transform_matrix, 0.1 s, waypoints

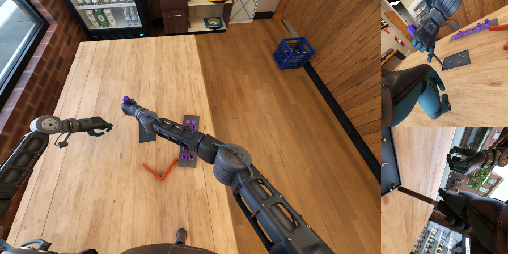R 589 353 144, 92 26 -29, -27 96 1, 0, tips 65 95 79, 21 29 72, 5 27 64, -12 30 65. L 421 479 72, 0 0 -100, -71 71 0, 3, tips 18 -34 107, 18 -60 108, 6 -43 74, -10 -40 66. Base. Head 7 66. Camera 220 7 707, 41 5 -91, 12 -99 0
right matrix: -0.277 -0.274 0.921 0.589 -0.073 0.962 0.264 0.353 -0.958 0.006 -0.287 0.144; gripper: 0.000; thumb: 0.065 0.095 0.079; index: 0.021 0.029 0.072; middle: 0.005 0.027 0.064; ring: -0.012 0.030 0.065
left matrix: -0.709 -0.705 0.003 0.421 -0.705 0.709 0.001 0.479 -0.003 -0.002 -1.000 0.072; gripper: 0.003; thumb: 0.018 -0.034 0.107; index: 0.018 -0.060 0.108; middle: 0.006 -0.043 0.074; ring: -0.010 -0.040 0.066
base: 0.000 0.000 0.000
head: 0.122 1.144

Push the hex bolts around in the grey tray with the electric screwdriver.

right matrix: -0.284 -0.278 0.918 0.589 -0.078 0.961 0.267 0.354 -0.956 0.004 -0.295 0.137; thumb: 0.064 0.096 0.079; index: 0.021 0.030 0.067; middle: 0.005 0.030 0.060; ring: -0.011 0.033 0.060
left matrix: -0.709 -0.705 0.003 0.422 -0.705 0.709 0.001 0.480 -0.003 -0.002 -1.000 0.072; gripper: 0.004; index: 0.018 -0.059 0.108
head: 0.112 1.144
